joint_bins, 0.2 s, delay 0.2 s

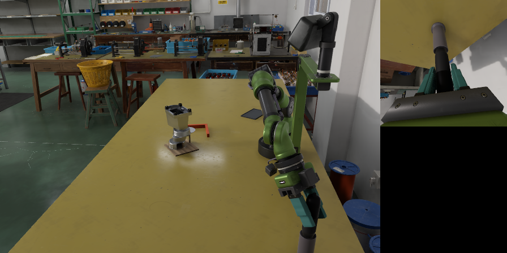R joints -63 51 37 62 -16 58 -69, -9 629 155, -41 40 -82, -70 -72 0, 37. Camera 173 1244 648, 16 -91 -39, -99 -16 -4

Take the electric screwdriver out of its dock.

131 129 136 126 118 132 132 0
